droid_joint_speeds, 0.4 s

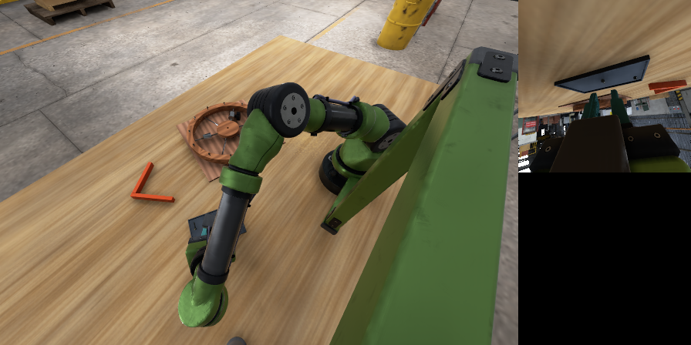R joints -56 61 40 80 -109 122 -68, 208 393 44, 56 -50 -66, 67 75 0, 24. Camera 23 444 534, 34 -44 -83, -79 -61 0

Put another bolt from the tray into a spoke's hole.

[-0.02, 0.05, -0.03, -0.08, 0.01, 0.01, 0.00, 0.80]
